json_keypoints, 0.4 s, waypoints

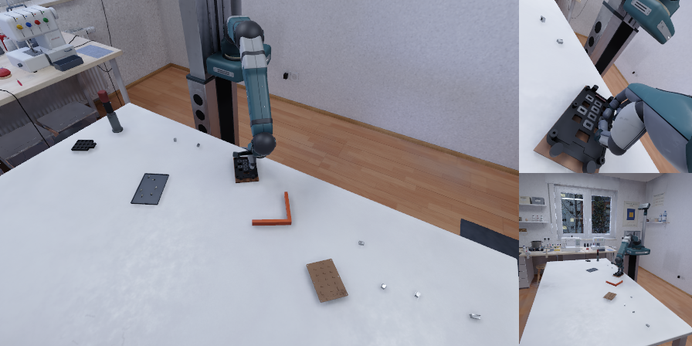R 374 -374 19, -9 -6 -99, -56 83 0, 0, tips 18 34 106, 19 56 108, 7 43 69. Base. Camera 806 -1044 780, -36 61 -71, 85 52 2
{"arm": {"points": [385.3, -367.2, 138.2, 380.0, -382.9, 19.0, 368.6, -366.1, 19.0], "thumb": [17.8, 34.1, 106.4], "index": [18.7, 55.7, 108.2], "middle": [6.6, 43.3, 68.6]}, "base": [0.0, 0.0, 0.000]}

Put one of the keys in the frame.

{"arm": {"points": [385.8, -367.0, 136.4, 380.5, -382.6, 17.2, 369.3, -366.0, 17.2], "thumb": [18.5, 36.2, 105.1], "index": [19.5, 52.8, 106.6]}, "base": [-0.3, 0.0, -0.001]}
